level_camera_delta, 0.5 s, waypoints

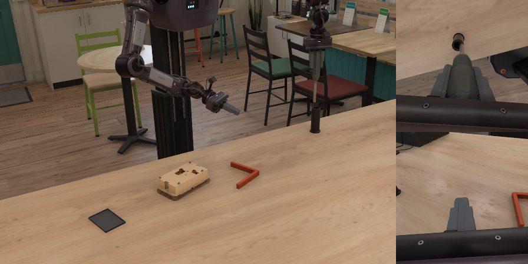R 122 733 1818, 81 34 -47, -50 0 -87, 0. L 474 587 1945, 0 100 -1, -100 -1 -7, 31. Base. Camera 1662, -2 41 91, 100 5 0

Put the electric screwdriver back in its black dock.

R500500499500500500501 L514498510500500500469 B500500500
